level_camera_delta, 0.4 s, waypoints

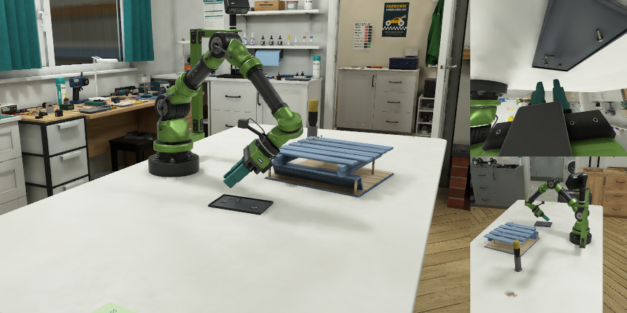R -14 367 1225, -72 69 9, 1 13 -99, 20. Camera 430, 0 24 97, 100 0 0

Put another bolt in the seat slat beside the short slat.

R485528478485509509500
